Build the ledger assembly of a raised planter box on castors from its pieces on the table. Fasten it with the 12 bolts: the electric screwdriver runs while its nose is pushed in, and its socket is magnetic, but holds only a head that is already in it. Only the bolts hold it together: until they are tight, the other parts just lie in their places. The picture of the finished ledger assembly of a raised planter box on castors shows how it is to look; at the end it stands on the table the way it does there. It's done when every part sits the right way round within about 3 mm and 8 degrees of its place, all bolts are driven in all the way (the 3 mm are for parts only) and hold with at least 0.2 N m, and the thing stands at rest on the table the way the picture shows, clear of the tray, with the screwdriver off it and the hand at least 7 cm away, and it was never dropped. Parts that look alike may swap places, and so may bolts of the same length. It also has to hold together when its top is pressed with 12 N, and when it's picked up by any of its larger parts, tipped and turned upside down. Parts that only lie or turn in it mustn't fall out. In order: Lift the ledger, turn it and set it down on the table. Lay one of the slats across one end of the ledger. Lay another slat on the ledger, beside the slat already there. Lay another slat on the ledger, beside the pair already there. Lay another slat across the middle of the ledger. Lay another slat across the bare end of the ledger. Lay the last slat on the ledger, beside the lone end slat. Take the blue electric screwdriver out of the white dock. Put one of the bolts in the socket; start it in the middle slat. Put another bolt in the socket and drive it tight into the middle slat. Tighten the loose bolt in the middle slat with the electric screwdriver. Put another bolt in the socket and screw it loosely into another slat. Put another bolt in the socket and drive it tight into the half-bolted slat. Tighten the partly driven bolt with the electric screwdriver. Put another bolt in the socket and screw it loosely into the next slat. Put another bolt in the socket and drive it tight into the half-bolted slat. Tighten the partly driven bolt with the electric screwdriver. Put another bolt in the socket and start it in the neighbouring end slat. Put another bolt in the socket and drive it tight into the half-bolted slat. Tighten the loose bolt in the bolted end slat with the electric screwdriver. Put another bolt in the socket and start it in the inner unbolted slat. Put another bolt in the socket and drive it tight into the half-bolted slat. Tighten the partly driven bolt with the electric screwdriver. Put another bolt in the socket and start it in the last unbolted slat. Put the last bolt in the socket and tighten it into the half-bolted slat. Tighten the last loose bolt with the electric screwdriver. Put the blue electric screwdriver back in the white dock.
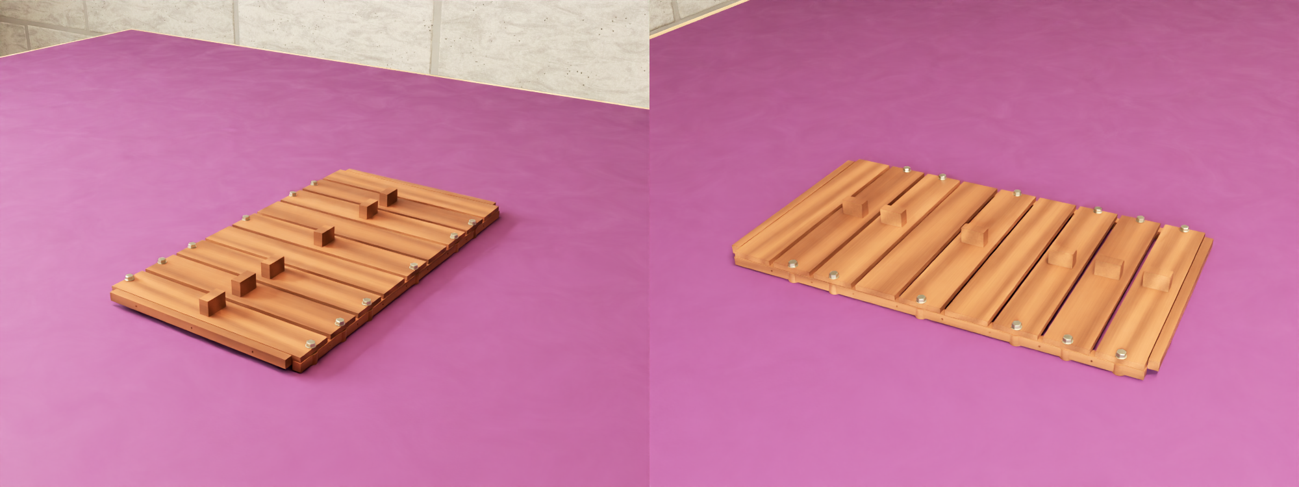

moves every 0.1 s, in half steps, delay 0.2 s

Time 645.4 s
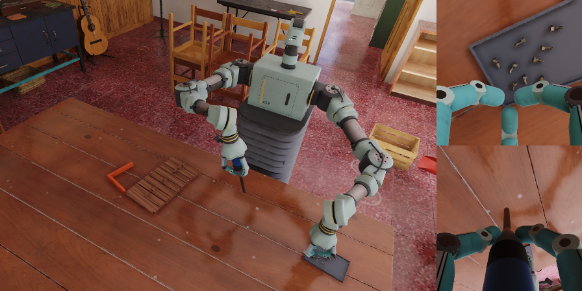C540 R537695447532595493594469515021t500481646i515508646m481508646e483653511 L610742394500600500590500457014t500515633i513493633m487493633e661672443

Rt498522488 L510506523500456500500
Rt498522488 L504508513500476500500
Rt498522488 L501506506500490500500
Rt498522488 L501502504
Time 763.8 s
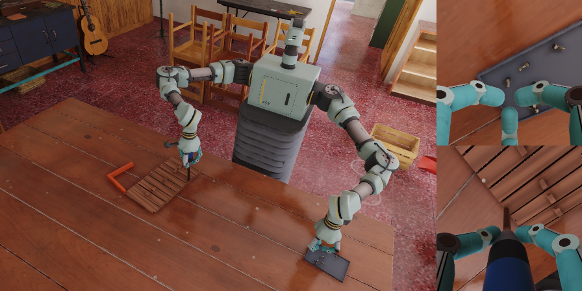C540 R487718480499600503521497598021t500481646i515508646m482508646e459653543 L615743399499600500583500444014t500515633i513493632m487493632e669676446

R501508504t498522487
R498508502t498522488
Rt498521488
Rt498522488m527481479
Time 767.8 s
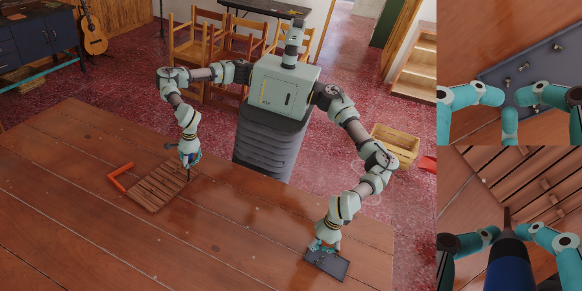C540 R487719480499600503521497598021t500481646i517506646m483509646e459653543 L615743399499600500583500444014t500515633i513493632m487493632e668676446

Rt498523487m523477479
Rt498522488m524477479
Rt498522488
Rt498522487
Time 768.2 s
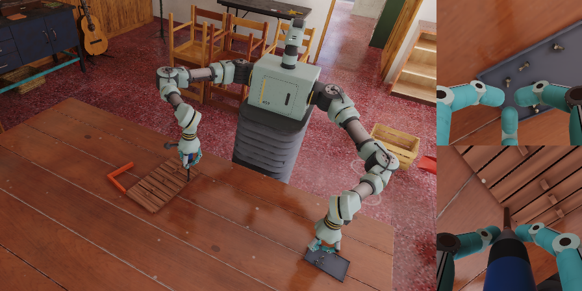C540 R486719480499600503521497598022t500481646i516507646m482508646e459653543 L616743399499600500583500444014t500515633i513493632m487493632e669676446

Rt498522487i479494488
Rt498522487
Rt498522488i479494489
Rt498522488m524478480
Rt498522488
Rt498522488
Rt498523488
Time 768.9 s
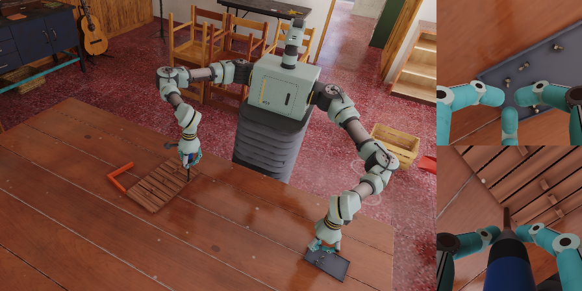C540 R486719480499600503521497598022t500481646i516507646m482508646e459653543 L616743399499600500583500444014t500515633i513493632m487493632e669676446

Rt498523488
Rt498522488
Rt498523487
Rt498523487m524477480
Rt498523487
Rt498523487
Rt498523487m524477479
Rt498523488
Rt498523488
Rt498523487
Rt498523487
Rt498523487
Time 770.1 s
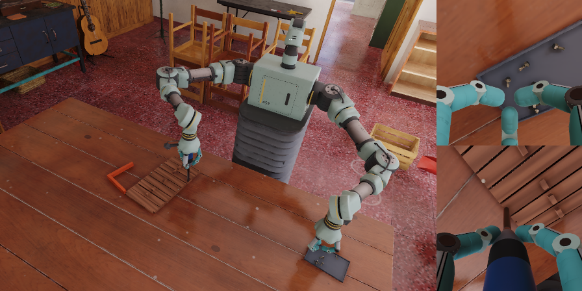C540 R486719480499600503521497598022t500481646i516507646m482507646e459653543 L616743399499600500583500444014t500515633i513493632m487493632e669676446

Rt498523487
Rt498523487
Rt498523487
Rt498523487
Rt498523487
Rt498523487
Rt498523487
Rt498523487
Rt498523487
Rt498523487
Rt498523487i479494489
Rt498523487
Rt498523487
Rt498523487
Rt498523487
Rt498523487
Rt498523487
Rt498523487
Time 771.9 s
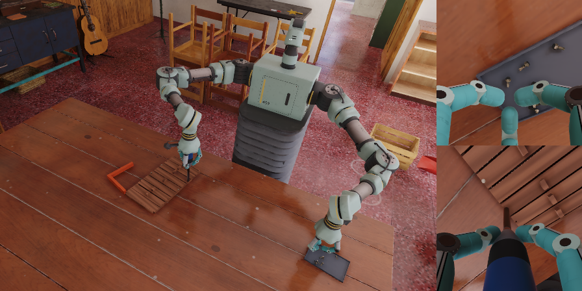C540 R486719480499600503521497598022t500481646i516508646m482507646e459653543 L616743399499600500583500444014t500515633i513493632m487493632e669676446

Rt498523487
Rt498523487
Rt498523487
Rt498523487
Rt498523487
Rt498523487
Rt498523487
Rt498523487
Rt498523487
Rt498523487
Rt498523487
Rt498523487
Rt498523487
Rt498523487
Rt498523487m525478479
Rt498523487
Rt498523488
Rt498523488m524478480
Rt498523487
Rt498523487m524478479
Rt498523487m525478479
Rt498523487
Rt498523487
Rt498523488
Rt498523488
Rt498523487
Rt498523487
Rt498523487
Rt498523488
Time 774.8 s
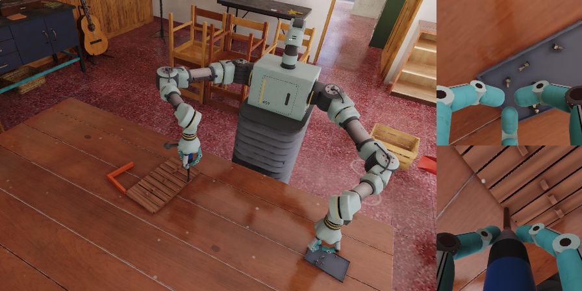C540 R486719480499600503521497598022t500481646i516508646m482507646e459653543 L616743399499600500583500444014t500515633i513493632m487493632e669676446

Rt498523488
Rt498523487
Rt498523487
Rt498523487
Rt498523488
Rt498523488
Rt498523487
Rt498523487
Rt498523487
Rt498523488
R497498505497500496500t498523488
R493498507495500493500t498523487
R486498512490502487500t498523487
R481500517487500482500t498523487
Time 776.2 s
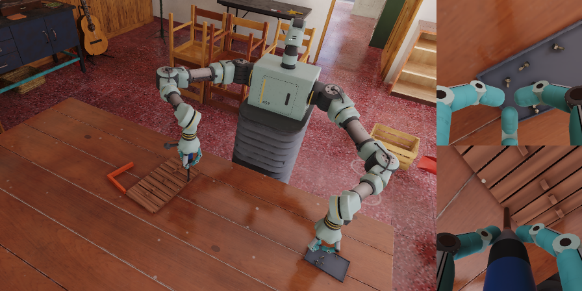C540 R486719480500600502521498598022t500481646i516508646m482507646e459653543 L616743399499600500583500444014t500515633i513493632m487493632e669676446

R473502523482500475500t498523487
R468504526479500469500t498523487
R464508528476500465500t498522487
R464510528476500465500t498522487
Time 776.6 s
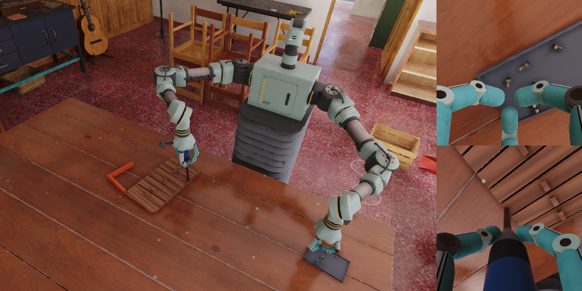C540 R483720482511599494521503598022t500481646i516508646m482507646e456656551 L616743399499600500583500444014t500515633i513493632m487493632e669676446

R468512528476500467500t498522488
R473510523479502473500t498522488
R481506517485502480500t498522488i479493488
R486498512492500487500t498522488m525479479
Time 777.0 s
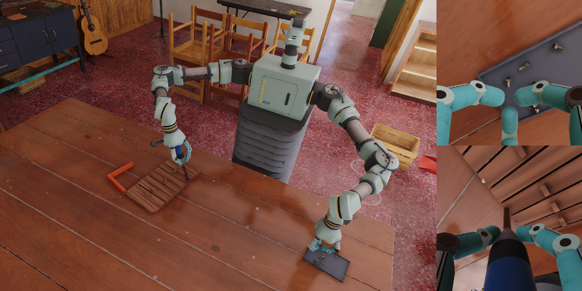C540 R478721486530593481523513597022t500481646i515508646m482507646e452663567 L615743399499600500583500444014t500515633i513493632m487493632e669676446

R491490508t498523487
R495484505t498523487m526479478
R499482504498500500500t498523487i479492488m527479478
R499482504t498522487
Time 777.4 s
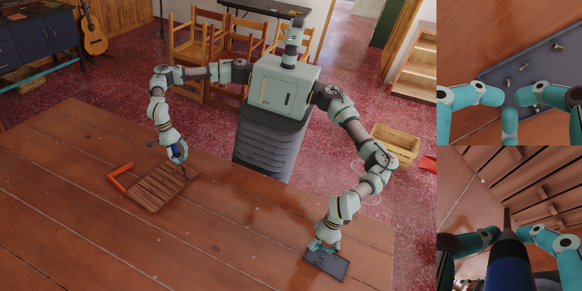C540 R475722488537589476524516596022t500481646i515508646m481507646e452665573 L615743399499600500583500444014t500515633i513493632m487493632e668676446

Rt498522488m526479479
R500490502t498522487
Rt498523487
Rt498523487i479491488m527480478
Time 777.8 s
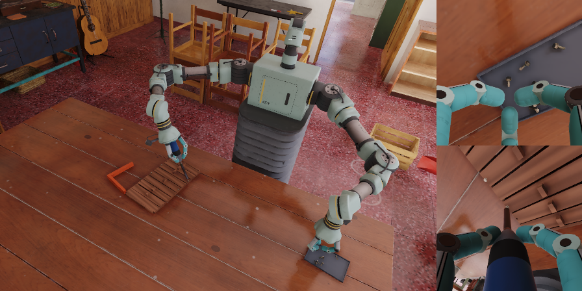C540 R475720488537589475524517596022t500481646i515508646m481507646e451664574 L615743399499600500583500444014t500515633i513493632m487493632e668676446

Rt498522488
Rt498522488m527480479
Rt498522487m526480479
Rt498523487
Rt498523488m527480479
Rt498522488
Rt498522488
Rt498523487
Rt498523487
Rt498522487
Rt498522488
Rt498522487
Rt498523487i479490487
Rt498523487
Rt498522488
Rt498522488
Rt498522488
Rt498522488
Rt498522487
Rt498522487
Rt498522488m527481479
Rt498522488
Rt498522488
Rt498523487
Rt498523487
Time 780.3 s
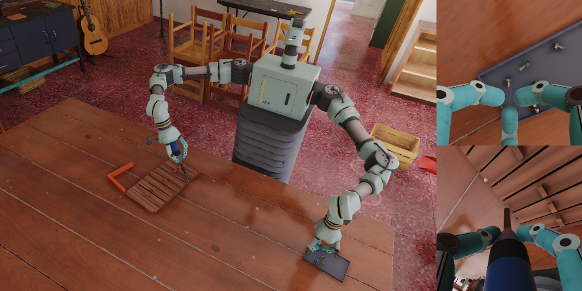C540 R475720488537589475524517596021t500481646i516508646m482507646e451664574 L615743399499600500583500444014t500515633i513493632m487493632e668676446

Rt498522487
Rt498522488
Rt498522488
Rt498522487
Rt498522487
Rt498522487
Rt498522488
Rt498522488i479490487
Rt498522488
Rt498522488
Rt498522488
Rt498522488
Rt498522488
Rt498522488
Rt498522488
Rt498522488
Rt498522488
Rt498522488
Rt498522488
Rt498522488
Rt498522488
Rt498522488
Rt498522488m527481479
Rt498522488
Rt498522488
Rt498522488
Rt498522488
Rt498522488
Rt498522488i479489487
Rt498522488
Rt498522488
Rt498522488
Rt498522488
Rt498522488
Rt498522488
Rt498522488
Rt498522488
Rt498522488
Rt498522488
Rt498522488
Rt498522488
Rt498522488i478490487
Rt498522488
Rt498522488
Rt498522488
Rt498522488
Rt498522488
Rt498522488
Rt498522488
Rt498522488
Rt498522488
Rt498522488
Rt498522488
Rt498522488
Rt498522488
Rt498522488
Rt498522488
Rt498522488
Rt498522488
Rt498522488
Rt498522488
Rt498522488
Rt498522488
Rt498522488
Rt498522488
Rt498522488
Rt498522488
Rt498522488
Rt498522488
Rt498522488
Rt498522488
Rt498522488i478489486
Rt498522488
Rt498522488
Rt498522488
Rt498522488
Rt498522488
Rt498522488
Rt498522488
Rt498522488
Rt498522488
Rt498522488
Rt498522488
Rt498522488
Rt498522488
Rt498522488
Rt498522488
Rt498522488
Rt498522488
Rt498522488m528482479
Rt498522488
Rt498522488m527481479
Rt498522488m527481479
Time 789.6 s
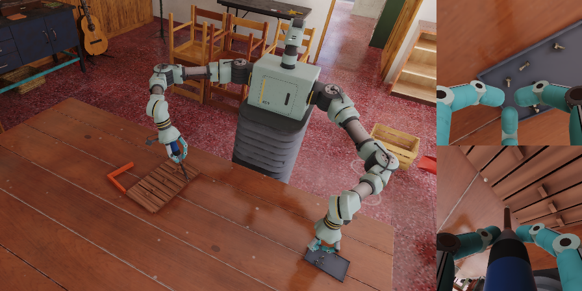C540 R475720488537589475524517596021t500481646i516508646m482508646e451664574 L615743399499600500583500444014t500515633i513493632m487493632e668676446

Rt498522488
Rt498522488
Rt498522488i478490486
Rt498522488
Rt498522488
Rt498522488
Rt498522488
Rt498522488
Rt498522488
Rt498522488
Rt498522488
Rt498522488
Rt498522488
Rt498522488
Rt498522488
Rt498522488
Rt498522488
Rt498522488
Rt498522488
Rt498522488
Rt498522488
Rt498522488
Rt498522488
Rt498522488
Rt498522488
Rt498522488
Rt498522488
Rt498522488
Rt498522488
Rt498522488
Rt498522488
Rt498522488
Rt498522488
Rt498522488
Rt498522488
Rt498522488
Rt498522488
Rt498522488
Rt498522488
Rt498522488
Rt498522488
Rt498522488
Rt498522488
Rt498522488
Rt498522488
Rt498522488
Rt498522488
Rt498522488
Rt498522488
Rt498522488
Rt498522488m526480479
Rt498522488
Rt498522489
Rt498522488m527481478
Rt498522488
Rt498522488m527481479
Rt498522488
Rt498522488
Rt498522488
Rt498522488
Rt498522488
Rt498522488
Rt498522488
Rt498522488
Rt498522488
Rt498522488
Rt498522488
Rt498522488
Rt498522488
Rt498522488
Rt498522488
Rt498522488
Rt498522488
Rt498522488
Rt498522488
Rt498522488
Rt498522488
Rt498522488
Rt498522488
Rt498522488
Rt498522488
Rt498522488
Rt498522488
Rt498522488
Rt498522488
Rt498522488
Rt498522488
Rt498522488
Rt498522488
Rt498522488
Rt498522488
R500492502t498522488
R502484502t498522488
R508474499502504500500t498522488
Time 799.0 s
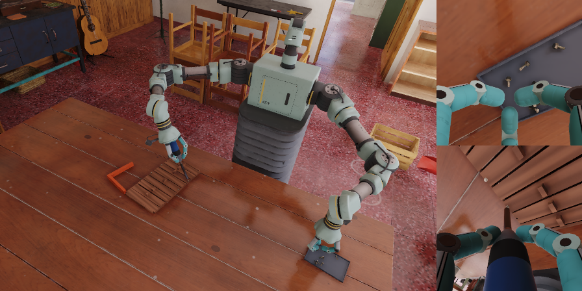C540 R475720488537589475524517596021t500481646i516508646m482508646e451664574 L615743399499600500583500444014t500515633i513493632m487493632e668676446

R519466491506510497500t498522488
R535460478512518496500t498522488
R553458465515526495500t498522488
R569458454519532495500t498522488 L500502502
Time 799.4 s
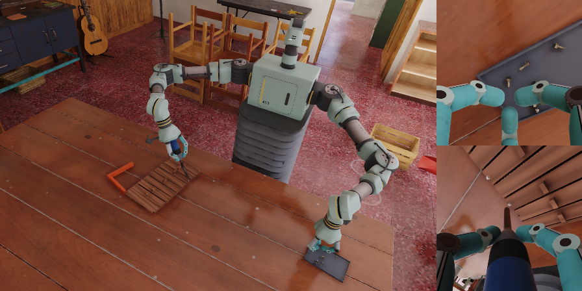C540 R476717488537589475526515595021t500481646i516508646m482508646e451663574 L615743399499600500583500444014t500515633i513493632m487493632e668676446

R583462450523538492500t498522488 L501512504
R586464445525542492500t498522488 L499524504500498500500
R588468445525544492500t498522488 L499532504
R588468443523544494500t498522488 L499532504
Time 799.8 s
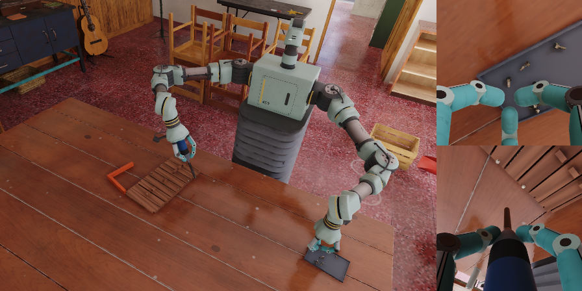C540 R486711481536591479543504590021t500481646i516508646m482508646e453661563 L615744399499600500583500444014t500515633i513493632m487493632e668677446

R588468443523544494500t498522488m528482479 L501528504
R588468443523544494500t498522488 L503518504
R588468443523546494500t498522488 L502512502
R588470445524546496500t498522488m527481479 L503508504
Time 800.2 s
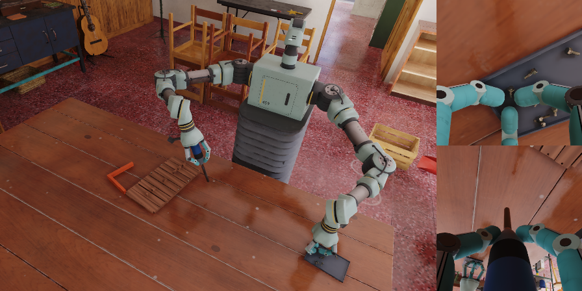C540 R501706471535592483564489576021t500481646i516508646m482508646e457660548 L615750399500600500583500445014t500515633i513493632m487493632e667680447

R588468443524546496500t498522488 Lm500500501
R588468443524544496500t498522488 Lm501500500
R588468441524546496500t498522488 Lt500498499i497502498m503502498
R582468444522544498500t498522488 Lt500496498i494503497m506503497
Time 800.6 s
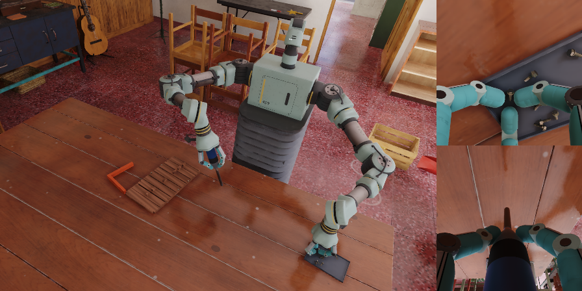C540 R516701461534593487582478553021t500481646i516508646m482508646e465657531 L615750399499600499584500445013t500514632i512493632m487493632e667680447

R575470451520540499500t498522488 Lt500496498i494504497m506503497
R561476462514532500500t498522488 Lt500497499
R544482474510522498500t498522488 Lt500498500i498502499
R526488486506514499500t498522488 Li498501500
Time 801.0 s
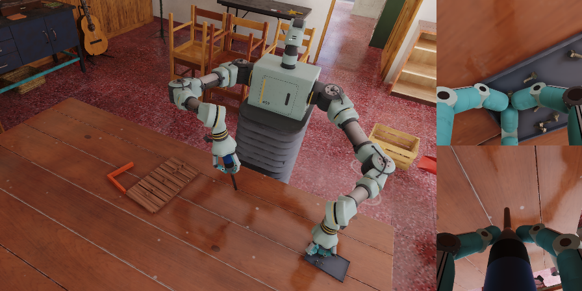C540 R530697451532594492592471527021t500481646i516508646m482507646e477653517 L615751399499600500584500445003t500511629i507495629m492495629e667680447

Rt498522488 Lt500500502i500500501m500500501
Rt498522488m528482479
R500496502t498522488
Rt498522488 Lt500500501m501500500
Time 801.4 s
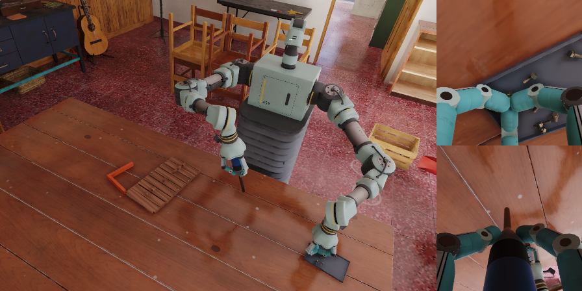C540 R536695447532594494594469515021t500481646i516508646m482507646e483652511 L615751399499600499584500445001t500509629i507496629m493496629e667680447

Rt498522488 Li499501500
Rt498522488
Rt498522488
Rt498522488
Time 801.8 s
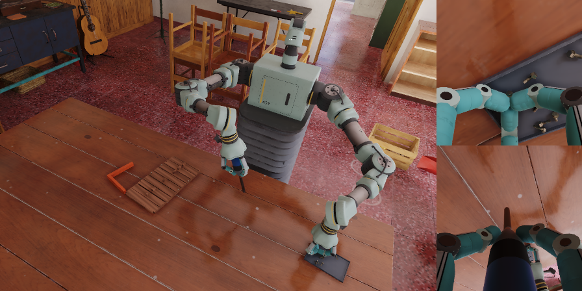C540 R537695447532594494594469515021t500481646i516508646m482508646e483652511 L615751399499600499584500445001t500509629i507496629m493496629e667680447

Rt498522488
Rt498522488
Rt498522488
Rt498522488
Rt498522488
Rt498522488
Rt498522488
Rt498522488
Rt498522488 L499502504
Rt498522488 L499498504
Rt498522488 L499488504
Rt498522488 L499476504
Rt498522488 L497460507502506500500t500499501i499501500m501501500
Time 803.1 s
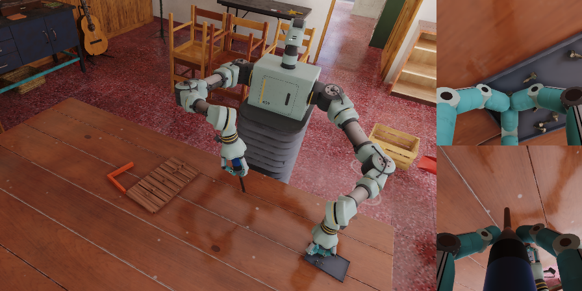C540 R537695447532594493594469515021t500481646i516508646m482508646e483652511 L615751399499600499584500445001t500509630i507496629m493496630e667680447

Rt498522488 L492448511503518504500
Rt498522488 L479446518502538510500m502501499
Rt498522488 L466452526501562520500t500498500i498501499
Rt498522488 L451466534500586526500
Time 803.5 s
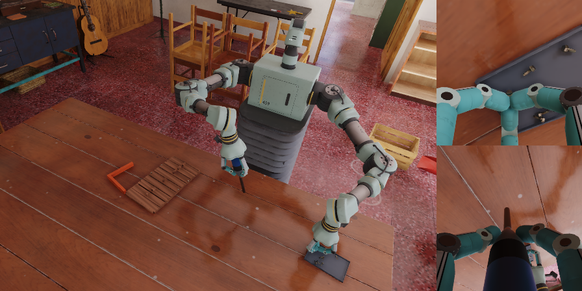C540 R536695447532594494594469515021t500481646i516508646m482508646e483652511 L615746400499600500582501442001t500509631i507496630m492496631e668678446

Rt498522488 L440478542497606533500i498502499
Rt498522488 L433488548490618538500i497502499m503502499
Rt498522488 L431492550485624543500
R501496504t498522488 L431492552477622546500t500498499
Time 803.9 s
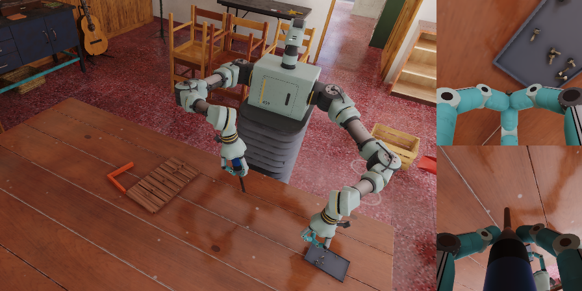C540 R537695447532594493594469515021t500481646i516508646m482508646e483652511 L607740405486599504548510413001t500508631i507495631m493496631e670675447

R501498504t498522488 L431492552471620547500i497502498
R503502504t498522488 L431494552464618551500
R502504502t498522488 L431496552458616552500
R502506502t498522488 L430496552452612554500
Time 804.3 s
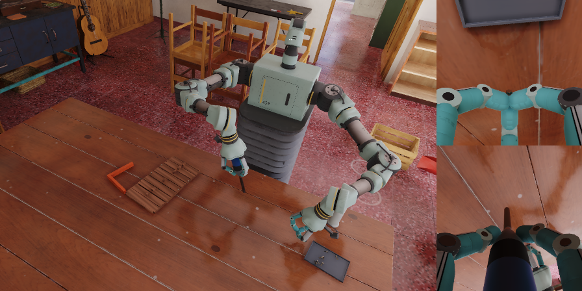C540 R537695447532594494594469515021t500481646i516508646m482508646e483652511 L595739413466593510475502403000t500508631i506496631m493496632e672678448

R502506502t498522488 L431496550446608555500
R503506504t498522488 L429494550440604556500
R503504504t498522488 L431494550435600559500
Rt498522488 L430494552431596560500m504502498
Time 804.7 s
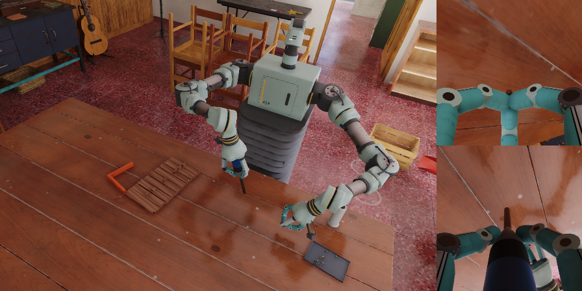C540 R537697447532594494594469515021t500481646i516508646m482508646e483653511 L582738421447583516426464444000t500508631i506496631m493496632e673683450

Rt498522488 L430496552425590563500
Rt498522488 L430496552419584564500t500497499
Rt498522488 L430496552415580565500
Rt498522488 L431494550413572563500
